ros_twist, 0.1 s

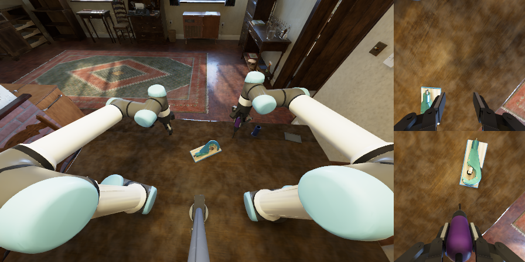R 462 -213 266, -1 0 -100, 77 64 -1, 35. L 408 216 221, 1 0 -100, 83 56 1, 50. Camera -85 5 857, 61 4 -79, 6 -100 0

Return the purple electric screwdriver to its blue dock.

right_twist: {linear: {x: 0.116, y: -0.206, z: 0.054}, angular: {x: 0.00, y: 0.00, z: 0.00}}
right_gripper: {position: 0.001}
left_twist: {linear: {x: 0.000, y: 0.001, z: 0.000}, angular: {x: 0.00, y: 0.00, z: 0.00}}
left_gripper: {position: 0.050}
